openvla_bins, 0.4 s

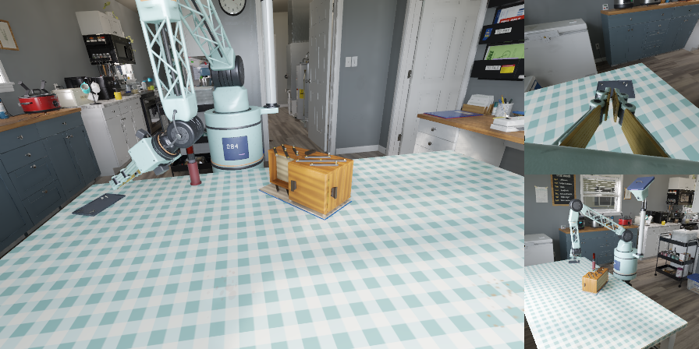R -495 27 853, -80 46 37, 30 -22 93, 6. Base. Camera 430, -6 -92 -39

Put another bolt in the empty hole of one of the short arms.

197 102 119 93 168 129 7 128 128 128
